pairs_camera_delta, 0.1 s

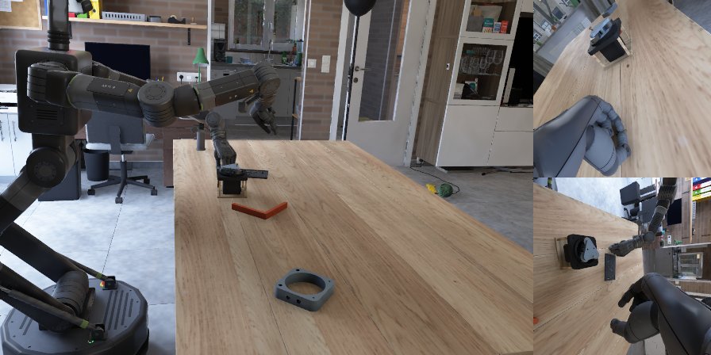R 15 -151 1402, 47 71 53, -61 -18 77, 11, tips 15 29 125, 15 66 125, 6 43 74, -10 40 66, -22 39 60. L -185 -17 1786, -6 95 30, -52 -29 81, 0, tips 18 -39 105, 19 -55 106, 7 -44 69, -9 -40 61, -21 -40 55. Base. Camera 536, 5 -95 -31

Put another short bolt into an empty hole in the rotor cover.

R: position x=+0 y=+0 z=+0 grip=+1 thumb thumb_x=+0 thumb_y=+0 thumb_z=+0 index index_x=+0 index_y=+0 index_z=+0 middle middle_x=+0 middle_y=+0 middle_z=+0 ring ring_x=+0 ring_y=+0 ring_z=+0 little little_x=+1 little_y=+0 little_z=+0 | L: position x=+0 y=+1 z=+0 thumb thumb_x=+0 thumb_y=-2 thumb_z=-1 index index_x=+0 index_y=+2 index_z=-1 middle middle_x=+0 middle_y=+0 middle_z=-3 ring ring_x=+0 ring_y=+0 ring_z=-2 little little_x=+0 little_y=+0 little_z=-2 | base forward=+0 left=+0 turn_left=+0.0
